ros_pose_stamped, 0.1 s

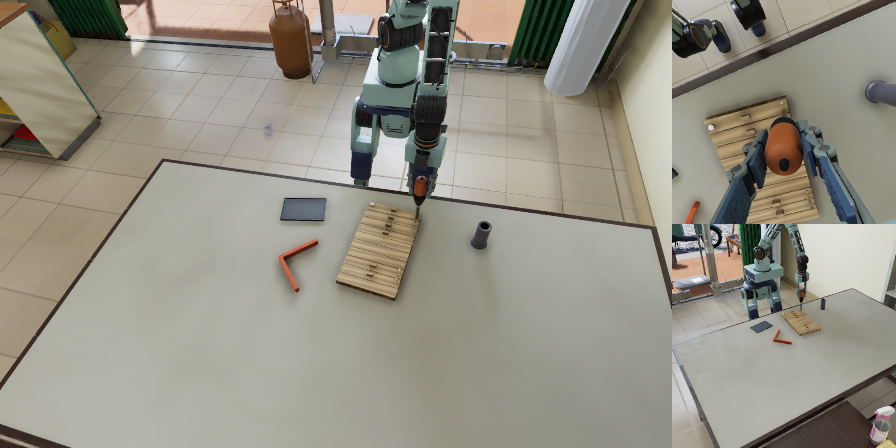R 416 126 162, 0 1 -100, 14 99 1, 37. Base. Camera 1201 130 1025, -57 -20 -80, -23 97 -8
pose: {position: {x: 0.4162, y: 0.1260, z: 0.1623}, orientation: {x: -0.071, y: -0.997, z: -0.006, w: 0.002}}
gripper: {position: 0.0367}
base: {forward: 0.0000, left: 0.0000, turn_left: 0.000}

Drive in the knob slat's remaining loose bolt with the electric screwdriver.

pose: {position: {x: 0.4162, y: 0.1260, z: 0.1597}, orientation: {x: -0.071, y: -0.997, z: -0.007, w: 0.001}}
gripper: {position: 0.0271}
